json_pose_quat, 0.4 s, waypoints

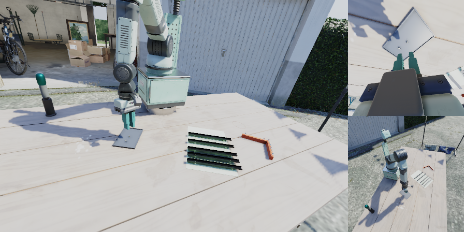R 271 -259 77, 9 2 -100, -41 91 -2, 17. Camera 861 -372 451, -77 43 -47, 43 90 11
{"arm": {"position": [0.271, -0.259, 0.077], "rotation": [0.046, -0.212, 0.976, 0.002], "gripper": 0.017}}

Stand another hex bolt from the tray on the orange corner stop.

{"arm": {"position": [0.271, -0.255, 0.018], "rotation": [0.053, -0.131, 0.990, 0.007]}}
